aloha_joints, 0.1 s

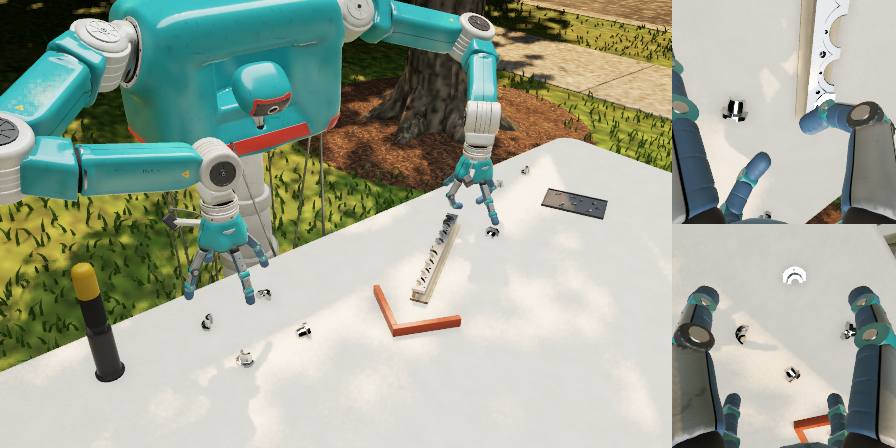R joints 63 61 -79 128 72 -79 -8, 331 -221 128, 0 0 -100, 0 100 0, 126, tips 0 -73 123, 72 0 123, 0 72 123, -72 0 123. L joints 34 74 -56 114 -110 73 -57, 357 381 68, 0 0 -100, -25 -97 0, 37, tips 0 25 111, 96 0 108, 0 -25 111, -96 0 108. Torso joints 485. Base. Camera 1072 -571 734, -67 53 -53, 62 79 0
[0.589, 1.296, -0.977, 1.991, -1.924, 1.280, -0.999, 0.30, 0.000, 0.025, 0.111, 0.096, 0.000, 0.108, 0.000, -0.025, 0.111, -0.096, 0.000, 0.108, 1.108, 1.059, -1.372, 2.240, 1.260, -1.375, -0.142, 1.00, 0.000, -0.073, 0.123, 0.072, 0.000, 0.123, 0.000, 0.072, 0.123, -0.072, 0.000, 0.123, 0.485, 0.000, 0.000, 0.000]

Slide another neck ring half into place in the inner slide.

[0.634, 1.300, -1.009, 1.916, -1.885, 1.257, -1.424, 0.30, 0.000, 0.025, 0.111, 0.096, 0.000, 0.109, 0.000, -0.025, 0.111, -0.096, 0.000, 0.109, 1.108, 1.059, -1.372, 2.240, 1.259, -1.375, -0.139, 1.00, 0.000, -0.073, 0.123, 0.072, 0.000, 0.123, 0.000, 0.072, 0.123, -0.072, 0.000, 0.123, 0.485, 0.000, 0.000, 0.000]
